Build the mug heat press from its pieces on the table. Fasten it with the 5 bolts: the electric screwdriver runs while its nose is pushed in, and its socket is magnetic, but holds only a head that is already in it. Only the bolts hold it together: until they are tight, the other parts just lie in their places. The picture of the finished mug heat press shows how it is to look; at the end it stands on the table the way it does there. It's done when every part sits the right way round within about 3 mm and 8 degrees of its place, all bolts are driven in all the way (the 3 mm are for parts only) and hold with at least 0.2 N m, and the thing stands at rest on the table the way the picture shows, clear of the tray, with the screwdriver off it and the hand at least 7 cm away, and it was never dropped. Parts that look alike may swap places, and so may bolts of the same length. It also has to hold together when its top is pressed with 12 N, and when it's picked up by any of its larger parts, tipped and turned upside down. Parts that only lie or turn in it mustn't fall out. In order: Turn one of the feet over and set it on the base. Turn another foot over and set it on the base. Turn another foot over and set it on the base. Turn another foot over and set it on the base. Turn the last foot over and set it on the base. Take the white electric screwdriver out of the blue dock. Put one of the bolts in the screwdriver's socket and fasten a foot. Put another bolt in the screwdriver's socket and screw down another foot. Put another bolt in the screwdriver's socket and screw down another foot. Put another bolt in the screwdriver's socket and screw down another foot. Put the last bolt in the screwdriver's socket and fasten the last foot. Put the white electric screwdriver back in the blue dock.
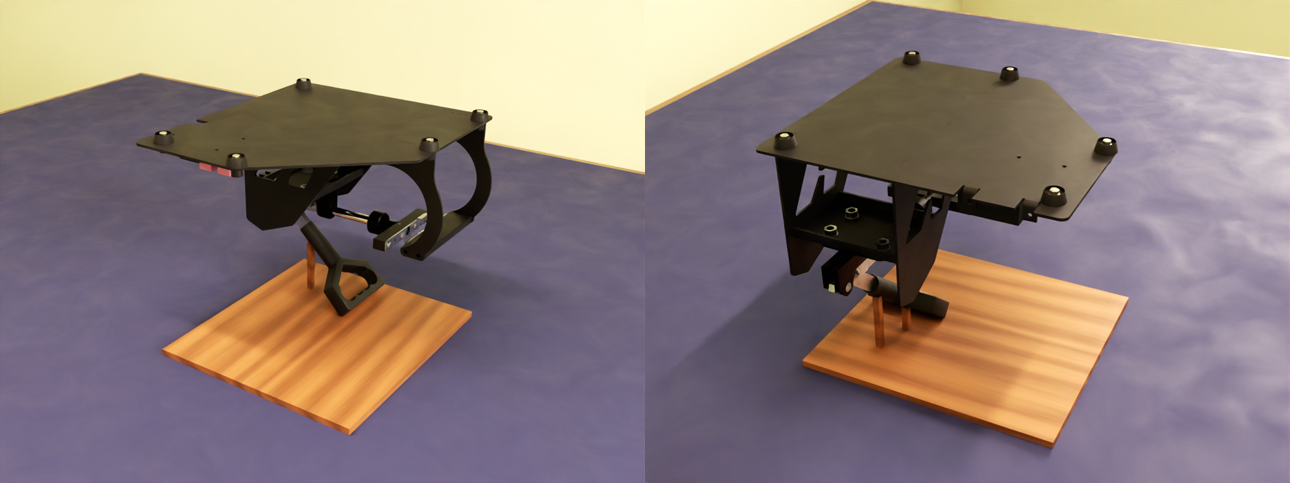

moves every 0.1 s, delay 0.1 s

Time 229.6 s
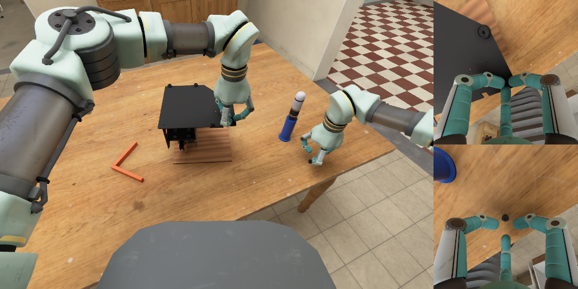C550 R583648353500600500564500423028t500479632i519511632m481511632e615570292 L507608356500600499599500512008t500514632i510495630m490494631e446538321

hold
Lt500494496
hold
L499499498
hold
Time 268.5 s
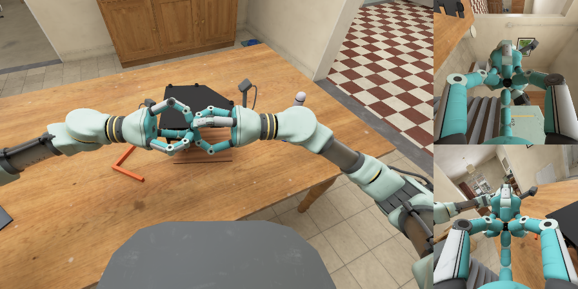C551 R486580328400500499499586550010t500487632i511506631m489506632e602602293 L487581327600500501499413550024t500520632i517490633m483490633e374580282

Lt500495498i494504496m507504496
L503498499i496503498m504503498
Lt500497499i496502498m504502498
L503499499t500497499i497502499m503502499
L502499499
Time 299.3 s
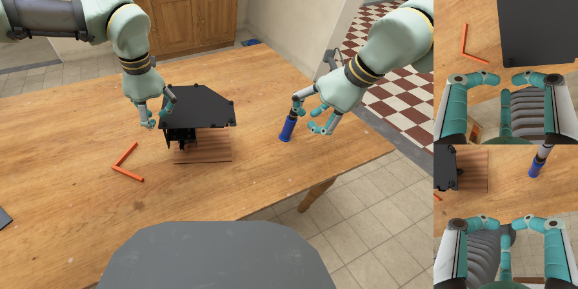C550 R553591340475593526585534459024t500480632i517510632m482510633e623548285 L454596346501600500588499547023t500520632i517490632m483490633e399522307

R513511514505533529500 L478466455499495501500
R513512513503532531500t500495500i505503500m496503500 L479470458499495500500
R513512514502530532500t500495500m496503500 L483477467
R513512514500529534500 L488484477
R513512515499527535500t500494500i505503500m494503500 L494491487
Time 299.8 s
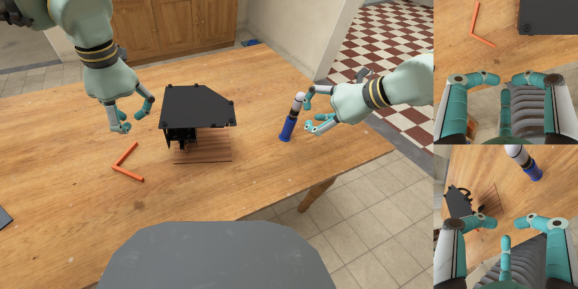C551 R561594349456576547539564433034t500475633i521512632m479513633e635558273 L449582331500600500584500554023t500520632i517490632m483490633e391513295

R513512516498525536500t500497500i503502500m496502500 L497495494
R513512516497523537500t500492503i507504503m493504503
R512512516496521538500t500498500i503502500m497501500
R511512514495519539500t500495504i508505508m492504507
R510512514495517540500t500495504i506503506m495503505
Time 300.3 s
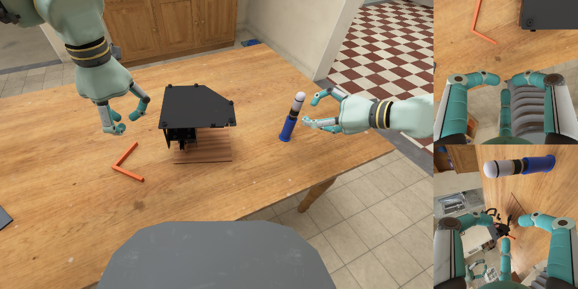C551 R566599356440552562480565426048t500468634i528516634m472516634e639565261 L448580329500600499584500554023t500520632i517490632m483490633e389512293

R511513515494515538500t500489511i509505510m491505510
R511513517494513537500t500493508i503501504m497502504
R513514520493511537500t500493507i505503506m495503506
R514516521492509539500t500498500i501501500m499501500
R516518523492507540500t500496501i505503503m495503503
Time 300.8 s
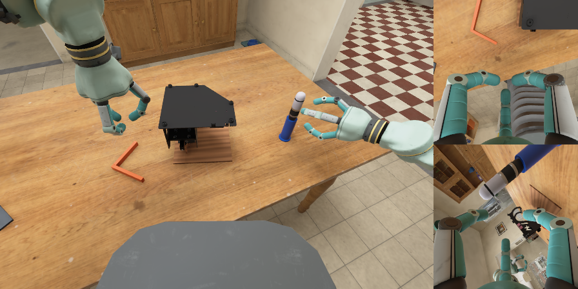C551 R570604363433524570439535429071t500457646i538522645m462522645e637578257 L448580329500600499584500554023t500520632i517490632m483490633e389512293

R516519524493505538500t500490501i508505502m492505502
R511517523496503528500i508504502
R503514519498501516500
R498509512
hold
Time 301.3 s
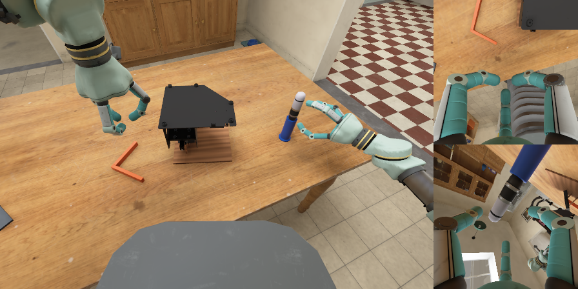C551 R574610373431501572428501431089t500447647i545526647m455526647e625602259 L448580329500600499584500554023t500520632i517490632m483490633e389512293

hold
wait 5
R499498499
hold
hold
hold
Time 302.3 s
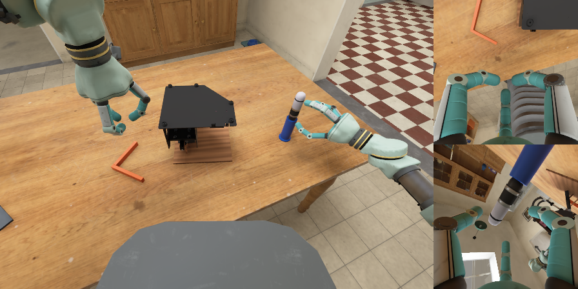C551 R574611374431500572428501431090t500447647i546526647m454527647e623604261 L448580329500600499584500554023t500520632i517490632m483490633e389512293

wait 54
R497499500
R495499502
R490500507
R487500513
R482500519
R480498524
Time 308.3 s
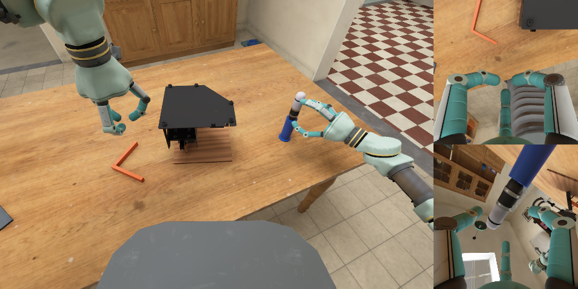C551 R571612377431500572428501431090t500447647i546526647m454527647e622604263 L448580329500600499584500554023t500520632i517490632m483490633e389512293

R477499526
R476498527
R476498526
R477498524
R479498521
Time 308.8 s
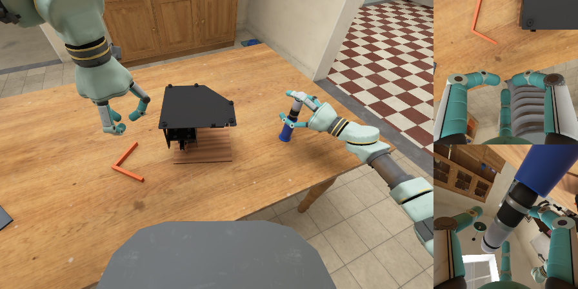C551 R562612388431500572428501431090t500447647i546526647m454527647e615606274 L448581329500600499584500554023t500520632i517490632m483490633e389512292

R482498517
R485498513
R489498510
R491498507
R494498505
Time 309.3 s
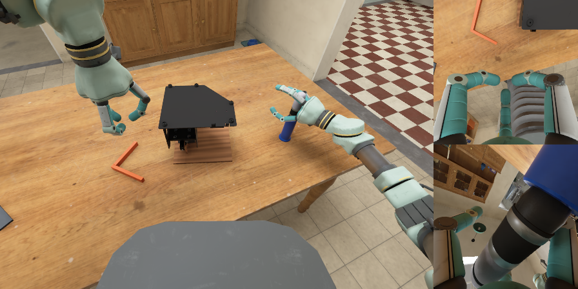C550 R553613393432500573427501432090t500447647i546526647m454527647e605607280 L445582329500600499585500553023t500520632i517490632m483490633e385514293

R495498503
R496498502
hold
hold
hold
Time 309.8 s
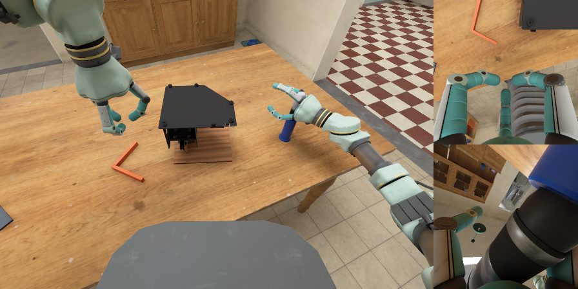C550 R552613395432500573427501432090t500447647i546526647m454527647e604607282 L445582329500600499585500553023t500520632i517490632m483490633e385514293

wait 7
Rt500502500i494497500m506496500
Rt500512501i459475486m541476487
Rt500531499i433461450m567461451
Rt500541494i441466410m559466411
Rt500538488i483493393m518490392
Rt500523491i494514396m506511395
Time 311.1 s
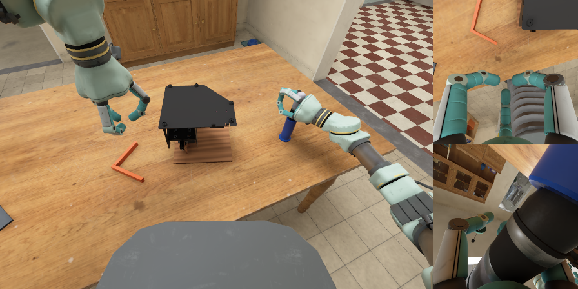C550 R552613395432500573427501432018t500475646i505488626m496489627e604607282 L445582329500600499585500553023t500520632i517490632m483490633e385514293

Rt500518492i491518402m506516400
Rt500511495i490517404m509515401
Rt500506496i493517408m509515405
Rt500504498i488513414m513512411
Ri499509436m505515419
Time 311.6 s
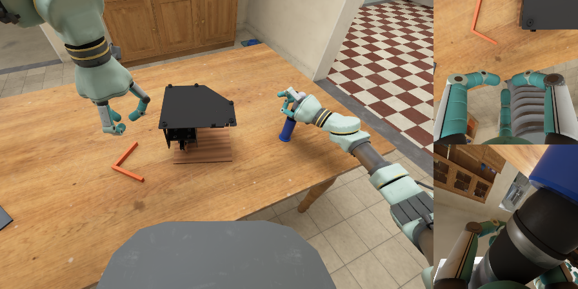C550 R552613395432500573427501432000t500497637i497492585m497487602e604607282 L445582329500600499585500553023t500520632i517490632m483490633e385514293

Ri501504437m486518434
R500498497499501500500i504506438m482521430
Ri503505439m475525432
Ri501504437m473524434
Ri500503439m471525436
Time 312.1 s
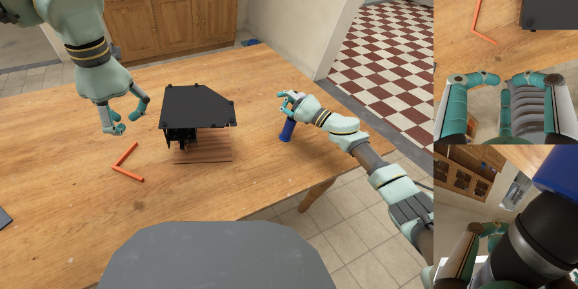C550 R552613395432499573427501432001t500500636i496496584m512484584e603608281 L445582329500600499585500553023t500520632i517490632m483490633e385514292

Ri503505438m469523435
Ri502504439m469523436
Ri504505438m468522437
Ri503504440m471521435
Ri501503437m470520437
Ri500503439m468521437
Ri503504438m467520437
Ri502504439m470518435
Ri504505438m468518437
Ri503504440m466518438
Ri501503437
Ri500503439m469517436
Ri503504438m468518438
Ri502504439m466518438
Ri504505438
Ri503504440m469517436
Ri501503437m468518438
Ri500503439m466518438
Ri503504438
Ri502504439m469517435
Ri504505438m468518438
Ri503504440m466518438
Ri501503437
Ri500503439m469517436
Ri503504438m468518438
Ri502504439m466518438
Ri504505438
Ri503504440m469517436
Ri501503437m468518438
Ri500503439m466518438
Ri504504438
Ri502504439m469517436
R501498497i504505438m468518438
R501496497i503504440m466518438
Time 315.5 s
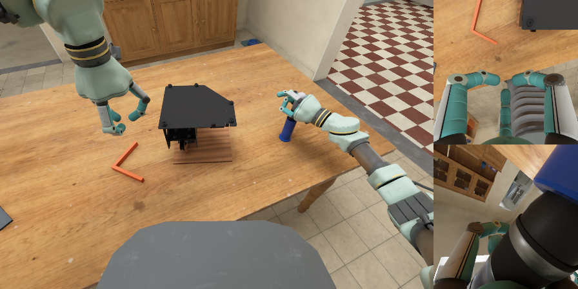C550 R551613395432499573427501432001t500500636i495497584m512484583e603608281 L445582328500600499585500553023t500520632i517490632m483490633e385514292

R501491497i501503437
R501484497i500502439m469517436
R500477497i504504438m468518438
R499473498i501503438m467518438
R498470499i500502439m466518438
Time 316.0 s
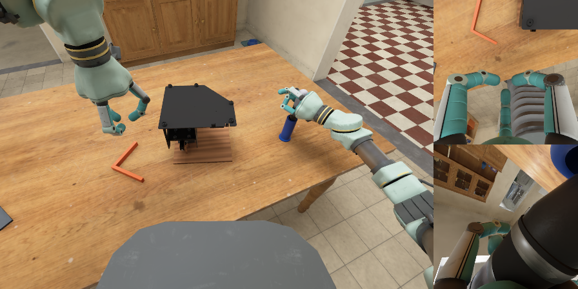C550 R552609394432499573427500432001t500500636i495497584m512484583e605606281 L445582328500600499585500553023t500520632i517490632m483490633e385514292

R497469500499500499500i504504438m469517436
R498468501i503504438m468517438
R499467500i502503439m466518438
R499467499i502503440
R498467497499499499500i504504438m469517436
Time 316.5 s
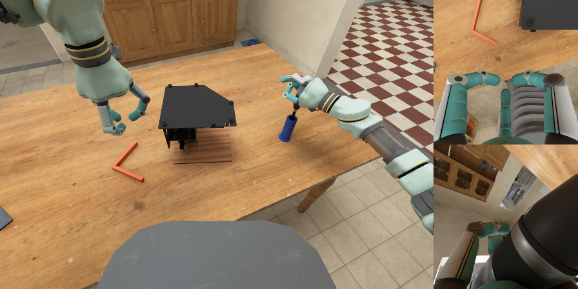C550 R551597395432500574426500432001t500500636i495497584m512484583e610598283 L445582329500600499585500553023t500520632i517490632m483490633e385514292

R495468496499498499500m468517438
R492465494500496499500i503504440m466518438
R487462489500494499500i503503440
R479458482500493499500i502503437m469517436
R471457475500491499500m468517438
